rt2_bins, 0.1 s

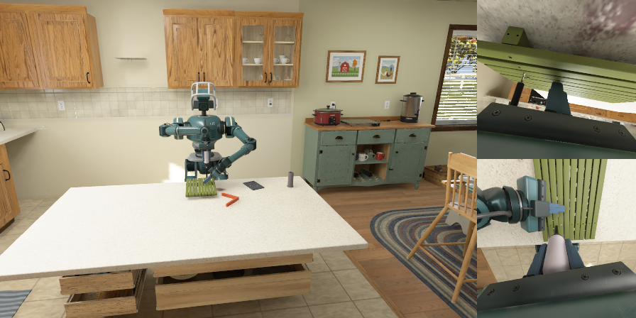R 451 -7 960, 0 0 -100, 18 -98 0, 33. L 509 -23 811, -11 -73 -67, 99 -14 -1, 0. Base. Camera 2499 -85 1568, -95 14 -29, 15 99 0

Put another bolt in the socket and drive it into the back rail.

0 128 128 127 128 128 128 252 128 128 128 128 128 128 255 128 128 128
